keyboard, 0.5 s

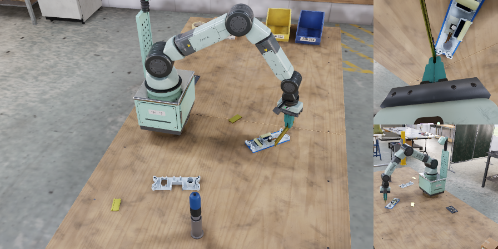R 391 1086 1258, 8 100 2, -79 6 62, 5. Camera 1183, -3 65 76, 100 5 0

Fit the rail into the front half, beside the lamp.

> a23 f14 s13 e19 j4 x5
